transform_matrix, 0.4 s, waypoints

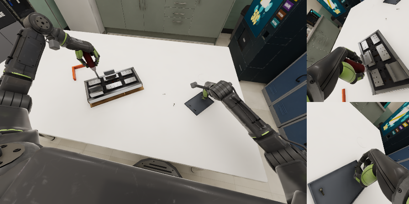R 556 -185 16, 8 -1 -100, 99 -13 8, 0, tips 18 41 106, 19 53 107, 7 45 63, -10 43 56, -22 41 51. L 519 428 172, 1 3 -100, -70 71 2, 25, tips 15 -22 124, 24 -62 125, 7 -63 125, -10 -45 56, -22 -42 51. Base. Head 12 56. Camera 91 15 557, 55 12 -83, 21 -98 0
right matrix: 0.132 0.988 0.075 0.556 0.991 -0.132 -0.007 -0.185 0.003 0.076 -0.997 0.016; gripper: 0.000; thumb: 0.018 0.041 0.106; index: 0.019 0.053 0.107; middle: 0.007 0.045 0.063; ring: -0.010 0.043 0.056; little: -0.022 0.041 0.051
left matrix: -0.714 -0.700 0.005 0.519 -0.699 0.714 0.033 0.428 -0.027 0.020 -0.999 0.172; gripper: 0.025; thumb: 0.015 -0.022 0.124; index: 0.024 -0.062 0.125; middle: 0.007 -0.063 0.125; ring: -0.010 -0.045 0.056; little: -0.022 -0.042 0.051
base: 0.000 0.000 0.000
head: 0.207 0.971

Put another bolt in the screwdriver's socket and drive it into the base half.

right matrix: 0.131 0.988 0.080 0.556 0.991 -0.131 -0.006 -0.186 0.004 0.080 -0.997 0.016; thumb: 0.018 0.045 0.103; index: 0.020 0.050 0.105; middle: 0.007 0.045 0.064; little: -0.021 0.041 0.052
left matrix: -0.716 -0.698 0.000 0.519 -0.698 0.715 0.035 0.428 -0.025 0.025 -0.999 0.168; gripper: 0.010; thumb: 0.013 -0.047 0.117; index: 0.022 -0.051 0.122; middle: 0.006 -0.053 0.121; ring: -0.010 -0.043 0.056; little: -0.021 -0.041 0.052
base: 0.000 -0.001 0.000
head: 0.216 0.969
